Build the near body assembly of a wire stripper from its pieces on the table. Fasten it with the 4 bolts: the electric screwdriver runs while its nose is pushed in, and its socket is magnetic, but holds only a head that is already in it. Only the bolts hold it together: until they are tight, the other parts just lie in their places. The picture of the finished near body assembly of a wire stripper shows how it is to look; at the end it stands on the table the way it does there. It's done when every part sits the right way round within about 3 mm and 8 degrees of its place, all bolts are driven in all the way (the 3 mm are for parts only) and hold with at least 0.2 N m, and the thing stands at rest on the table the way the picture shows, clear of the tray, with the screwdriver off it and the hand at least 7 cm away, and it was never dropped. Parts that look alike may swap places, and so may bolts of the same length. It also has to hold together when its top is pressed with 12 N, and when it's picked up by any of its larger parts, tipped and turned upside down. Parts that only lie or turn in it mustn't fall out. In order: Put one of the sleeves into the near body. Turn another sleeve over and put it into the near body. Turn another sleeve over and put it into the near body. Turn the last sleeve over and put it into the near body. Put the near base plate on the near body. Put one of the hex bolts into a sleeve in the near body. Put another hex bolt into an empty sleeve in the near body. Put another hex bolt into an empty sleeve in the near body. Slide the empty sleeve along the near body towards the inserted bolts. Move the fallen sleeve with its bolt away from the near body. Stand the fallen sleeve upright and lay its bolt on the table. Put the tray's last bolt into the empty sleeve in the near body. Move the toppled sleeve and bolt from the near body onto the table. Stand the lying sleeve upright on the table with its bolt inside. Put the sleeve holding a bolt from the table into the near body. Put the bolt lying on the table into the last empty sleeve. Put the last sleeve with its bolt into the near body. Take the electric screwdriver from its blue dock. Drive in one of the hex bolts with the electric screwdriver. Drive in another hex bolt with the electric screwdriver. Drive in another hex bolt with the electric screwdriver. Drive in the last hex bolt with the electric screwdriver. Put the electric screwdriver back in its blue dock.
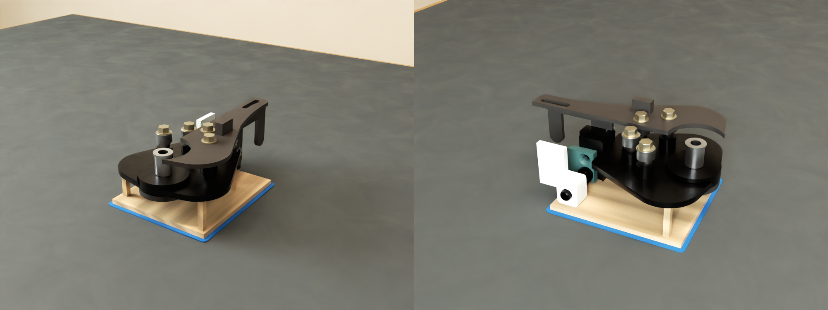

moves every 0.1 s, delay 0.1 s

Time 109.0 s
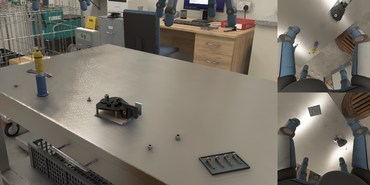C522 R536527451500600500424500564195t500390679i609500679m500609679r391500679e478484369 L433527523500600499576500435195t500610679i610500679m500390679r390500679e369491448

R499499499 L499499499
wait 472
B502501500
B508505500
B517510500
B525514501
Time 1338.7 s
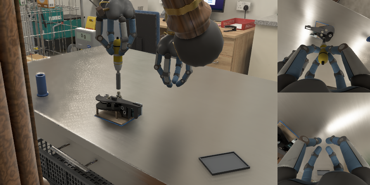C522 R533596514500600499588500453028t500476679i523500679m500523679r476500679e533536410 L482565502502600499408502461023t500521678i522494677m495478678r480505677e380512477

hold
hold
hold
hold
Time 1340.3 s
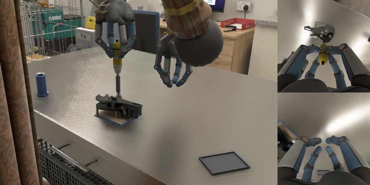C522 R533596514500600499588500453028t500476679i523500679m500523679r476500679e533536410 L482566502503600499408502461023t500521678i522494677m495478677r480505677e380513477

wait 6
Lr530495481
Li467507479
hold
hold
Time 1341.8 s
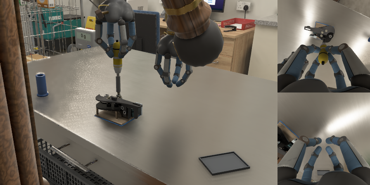C522 R533596514500600499588500453028t500476679i523500679m500523679r476500679e533536410 L482566502503600499408502461023t500521678i522494677m495478678r480505677e380512477

L499500500
hold
L498500499
L498500499
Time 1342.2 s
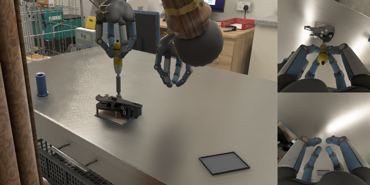C522 R533596514500600499588500453028t500476679i523500679m500523679r476500679e533536410 L482566502503600499408502461023t500521678i522494677m495478678r480505677e380512477

hold
hold
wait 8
L499498499
L499496499
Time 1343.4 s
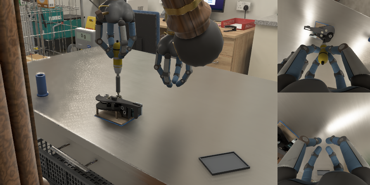C522 R533596514500600499588500453028t500476679i523500679m500523679r476500679e533536410 L482567502502600499408502461023t500521678i522494678m495478678r480505677e380512477

hold
L499498500
L499499500
L499500500
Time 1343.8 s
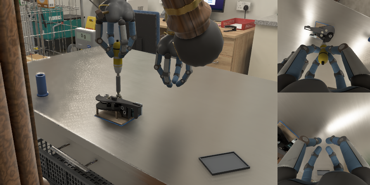C522 R533596514500600499588500453028t500476679i523500679m500523679r476500679e533536410 L482566503502600499408502461023t500521678i522494677m495478678r480505677e380512477

L499501500
L499501499
Lt500478487
hold
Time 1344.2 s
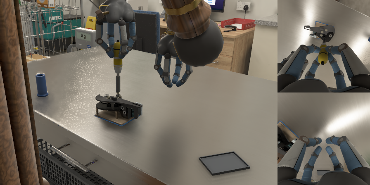C522 R533596514500600499588500453028t500476679i523500679m500523679r476500679e533536410 L482567503502600499408502461023t500521678i522494677m495478678r480505677e380512477

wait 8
L498502499
L498503499
L498503499
L498504498
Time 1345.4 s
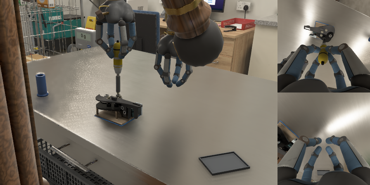C522 R533596514500600499588500453028t500476679i523500679m500523679r476500679e533536410 L482567503503600499408502461023t500521678i522494677m495478678r480505677e380512477

L499505498
L499505498
hold
Li467507478
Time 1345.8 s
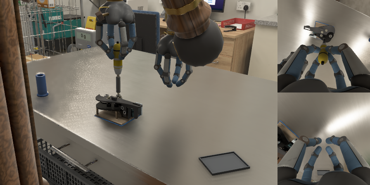C522 R533596514500600499588500453028t500476679i523500679m500523679r476500679e533536410 L482568503503600499408502461023t500521678i522493677m494478678r480505677e380513477

hold
hold
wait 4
L499503499
L498505498
